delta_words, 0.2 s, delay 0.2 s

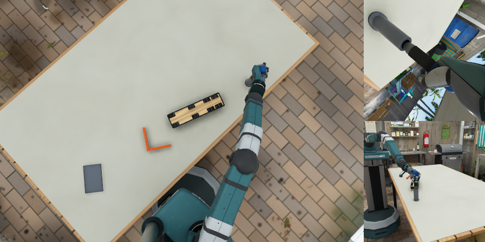R 441 1197 401, 84 25 48, -53 22 82, 0, tips 36 63 102, 20 35 71, 5 37 68. Base. Camera 1386, 1 99 11, 100 -1 0

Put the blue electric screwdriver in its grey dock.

R left 2 down 11 near 1 tipaway 0t498502499i502510487m501509486 B500500500
